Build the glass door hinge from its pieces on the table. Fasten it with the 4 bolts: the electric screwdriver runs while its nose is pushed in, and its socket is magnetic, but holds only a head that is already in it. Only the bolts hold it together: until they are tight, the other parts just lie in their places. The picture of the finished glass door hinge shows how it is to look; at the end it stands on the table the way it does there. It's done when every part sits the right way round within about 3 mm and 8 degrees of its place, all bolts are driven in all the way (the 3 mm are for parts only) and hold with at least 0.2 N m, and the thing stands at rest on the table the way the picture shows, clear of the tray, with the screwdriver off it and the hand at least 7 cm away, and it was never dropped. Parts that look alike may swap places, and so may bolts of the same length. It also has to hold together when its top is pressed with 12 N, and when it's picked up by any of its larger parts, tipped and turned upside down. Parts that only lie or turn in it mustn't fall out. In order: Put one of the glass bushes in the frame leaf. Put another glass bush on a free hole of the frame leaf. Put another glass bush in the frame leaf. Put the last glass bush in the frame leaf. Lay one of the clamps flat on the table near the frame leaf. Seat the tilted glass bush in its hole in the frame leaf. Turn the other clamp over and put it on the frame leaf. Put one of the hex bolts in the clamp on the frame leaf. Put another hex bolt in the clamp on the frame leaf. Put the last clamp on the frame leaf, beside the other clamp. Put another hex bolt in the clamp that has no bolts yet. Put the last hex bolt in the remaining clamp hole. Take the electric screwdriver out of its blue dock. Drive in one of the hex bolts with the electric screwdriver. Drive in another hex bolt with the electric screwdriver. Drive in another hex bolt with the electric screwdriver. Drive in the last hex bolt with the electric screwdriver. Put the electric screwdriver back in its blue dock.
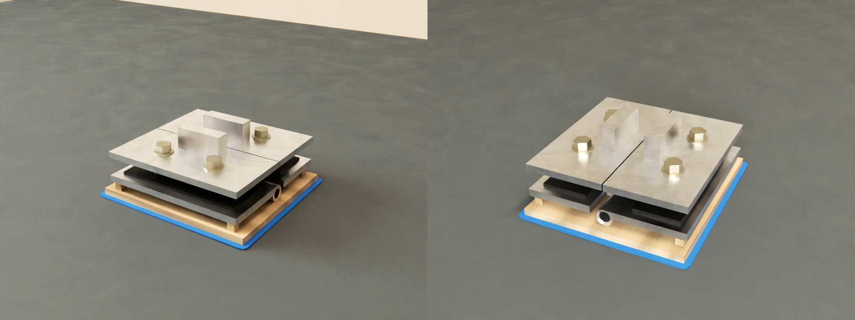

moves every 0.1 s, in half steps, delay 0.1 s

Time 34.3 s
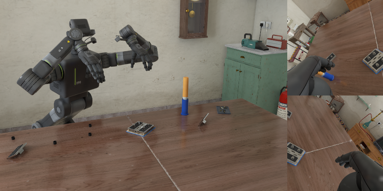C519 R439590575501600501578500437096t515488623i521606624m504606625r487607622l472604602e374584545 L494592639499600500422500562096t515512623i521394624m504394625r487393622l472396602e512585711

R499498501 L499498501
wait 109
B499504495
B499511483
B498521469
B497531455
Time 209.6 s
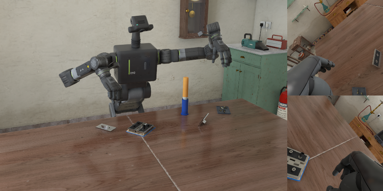C519 R471623577502600500570499429014t515526624i515567626m507543574r490540566l478539560e400605639 L619590653499600500466500594096t515512623i521394624m504394625r487393622l472396602e631588738

B498553500
B498546500
B499537500
B499528500
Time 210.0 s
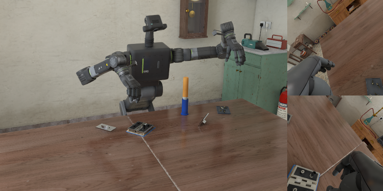C519 R491623584502600500570499429014t515526624i515567626m507543574r490540566l478539560e419605646 L640590660499600500466500594096t515512623i521394624m504394625r487393622l472396602e650588745

B500518500
B500509500
hold
hold
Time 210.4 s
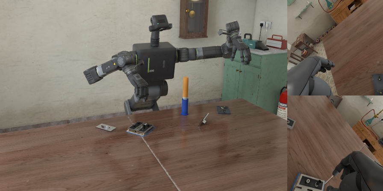C519 R497623586502600500570499429014t515526624i515567626m507543574r490540566l478539560e423605647 L646590662499600500466500594096t515512623i521394624m504394625r487393622l472396602e654588746

hold
hold
hold
hold
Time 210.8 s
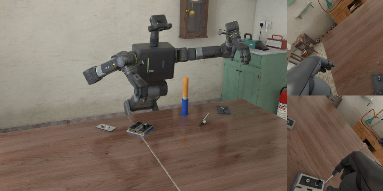C519 R497623586502600500570499429014t515526624i515567626m507543574r490540566l478539560e423605647 L645590662499600500466500594096t515512623i521394624m504394625r487393622l472396602e654588747

hold
hold
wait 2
L499498502
R499508502e508522495 L500508500e502518489
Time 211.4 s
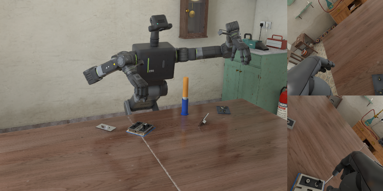C519 R497623586502600500570499429014t515526624i515567626m507543574r490540566l478539560e423605647 L645590662499600500466500594096t515512623i521394624m504394625r487393622l472396602e654588747

R500528500502500501500e513552489 L499526497502500501500e504548474
R501550498e515580483 L499546497e505574464
R499558497e514594480 L500556496e508590460
R500558500e512598477 L498556499e507594460
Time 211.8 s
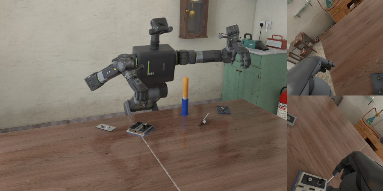C519 R497631586501600501570500429014t515526624i515567626m507543574r490540566l478539560e425614646 L646597661499600501466499594096t515512623i521394624m504394625r487393622l472396602e655596743

R498550503e510592476 L498552503e507590460
R498540503e508580475 L498540508e508578463
R497524505e509562477 L496526507e505560464
R497504505498500499500e508538482 L496506507498500499500e504534470
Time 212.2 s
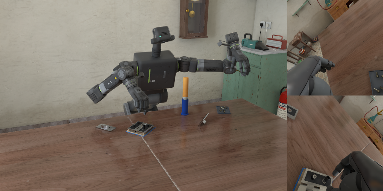C519 R497642586501600501570500428014t515526624i515567626m507543574r490540566l478539560e428636641 L646608662499600500466499594096t515512623i521394624m504394625r487393622l472396602e656617734

R498490503 L497494505
hold
L498498503
R499504502
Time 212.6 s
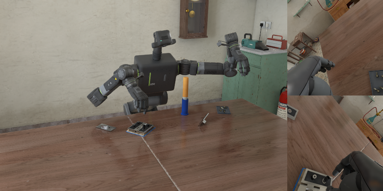C519 R497640586502600500570499428014t515526624i515567626m507543574r490540566l478539560e429637640 L645607662499600499466500594096t515512623i521394624m504394625r487393622l472396602e657619732

hold
E495500
E474500
E445500
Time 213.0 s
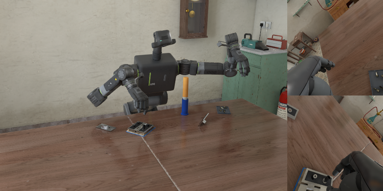C519 R497641586502600500570499429014t515526624i515567626m507543574r490540566l478539560e429637640 L645608662499600500466500594096t515512623i521394624m504394625r487393622l472396602e657619732

E421500
E416500
E435500
hold
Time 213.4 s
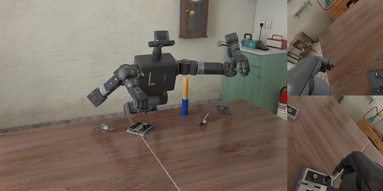C519 R497641586502600500570499429014t515526624i515567626m507543574r490540566l478539560e429637640 L645608662499600500466500594096t515512623i521394624m504394625r487393622l472396602e657619732

hold
hold
hold
hold
hold
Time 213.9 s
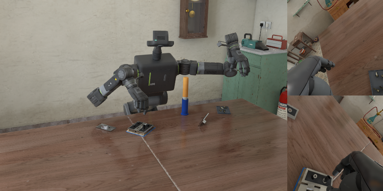C519 R497641586502600500570499429014t515526624i515567626m507543574r490540566l478539560e429637640 L645608662499600500466500594096t515512623i521394624m504394625r487393622l472396602e657619732

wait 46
R500498500
R500502498504500503500
R503506492507500507500
R506514487512500512500
R507520481516502515500
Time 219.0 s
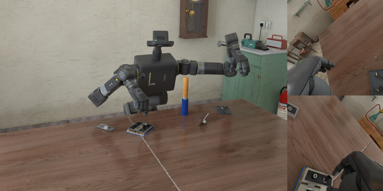C519 R498643585497600506570506429014t515526624i515567626m507543574r490540566l478539560e432636638 L645608662499600500466500594096t515512623i521394624m504394625r487393622l472396602e657619732

R510524475520502517500
R512526472523502522500
R517528470525502522500
R516526472523502522500
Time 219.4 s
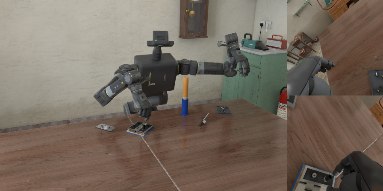C519 R499648580485597519567524430014t515526624i515567626m507543574r490540566l478539560e440634633 L645608662499600500466500594096t515512623i521394624m504394625r487393622l472396602e657619732

R512522477519502519500
R507516483514502514500
R504512488511502510500 L497496504
R503508494507502507500
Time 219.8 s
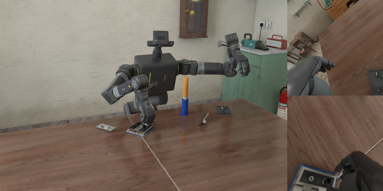C519 R501652576474590534562543434014t515526624i515567626m507543574r490540566l478539560e454629629 L645608662499600500466500594096t515512623i521394624m504394625r487393622l472396602e657619732

hold
hold
hold
hold
hold
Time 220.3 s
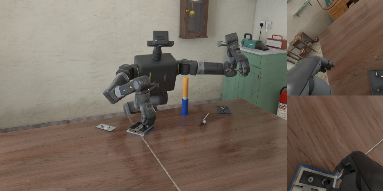C519 R502653576472590535561544434014t515526624i515567626m507543574r490540566l478539560e455628628 L645608662499600500466500594096t515512623i521394624m504394625r487393622l472396602e657619732

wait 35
R496500501
R495504503
R495508505
R493510507
R491512507
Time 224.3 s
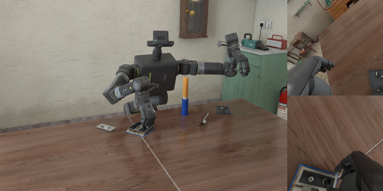C519 R501654576472590535561544434014t515526624i515567626m507543574r490540566l478539560e454629628 L645608662499600500466500594096t515512623i521394624m504394625r487393622l472396602e657619732

R491512507
R493512505
R495508503
R497504504
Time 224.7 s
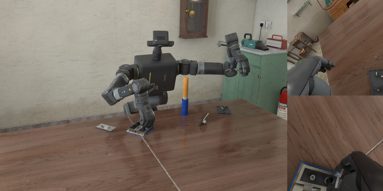C519 R500657577472590535561544434014t515526624i515567626m507543574r490540566l478539560e452631629 L645608662499600500466500594096t515512623i521394624m504394625r487393622l472396602e657619732

R497502504
R498500502
hold
Rt500501500i500497500
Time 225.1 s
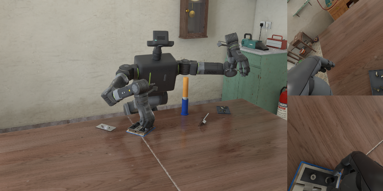C519 R500658577472590535561544434014t515526624i515567626m507543574r490540566l478539560e452632629 L645608662499600500466500594096t515512623i521394624m504394625r487393622l472396602e657619732

Rt500505500i500494500
hold
Rt500504500i501494500
Rt500504500i501494500
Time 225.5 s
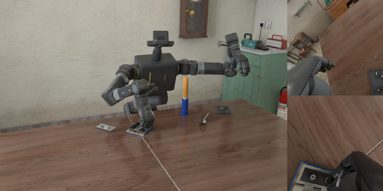C519 R500658577472590535561544434006t515531624i515561626m507543574r490540566l478539560e452632629 L645608662499600500466500594096t515512623i521394624m504394625r487393622l472396602e657619732

Ri501494500
Rt500499500i500497499
Rt501504499i501494498m500500499r500500499l500500499
Rt501509497i502490496m500500497r500500497l501500497
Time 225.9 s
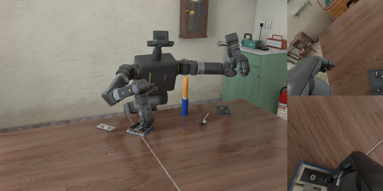C519 R500658577472590535561544434005t515530624i516558626m507543574r490540566l478539560e452632629 L645608662499600500466500594096t515512623i521394624m504394625r487393622l472396602e657619732

Rt501513496i502489496
Rm500500497r500500497l501501497
Ri502489496m500500497r500500497l501501497
Rm500500497r500500497
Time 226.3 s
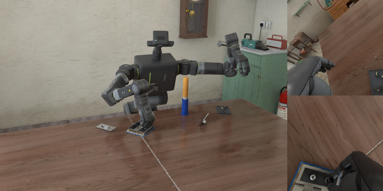C519 R500658577472590535561544434003t515533624i516557625m507544571r490540563l479539556e452632629 L645608662499600500466500594096t515512623i521394624m504394625r487393622l472396602e657619732

Rm500500497r500500497l500500498
Ri501488496m500500497r500500497l500500498
Rt502510497m500500497l500500498
R500496502m500500497r500501497l500501498
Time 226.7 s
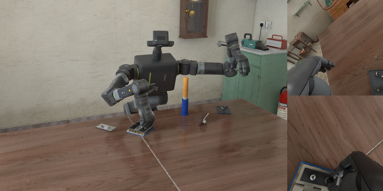C519 R500658577472590535561544434003t515533624i516557626m507544567r490540559l479540553e452632629 L645608662499600500466500594096t515512623i521394624m504394625r487393622l472396602e657619732

Rm500500497
R500492500m500501498l500501499
R500490500m500501498r499501499l500501499
R500488500498498498500
